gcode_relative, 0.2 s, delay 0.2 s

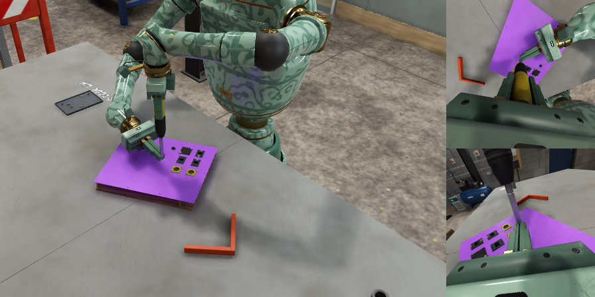R 492 58 82, 0 98 -20, 100 0 0, 1. L 492 69 248, 0 1 -100, -70 -72 0, 30. Base. Camera 1139 922 972, -57 -53 -63, -71 71 4

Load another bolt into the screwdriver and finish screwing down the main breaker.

T1 G91 G1 X0.0 Y0.0 Z0.0 A0.0 B0.0 C0.0 S0.0
T2 G91 G1 X0.0 Y0.0 Z0.0 A0.0 B0.0 C0.0 S20.0
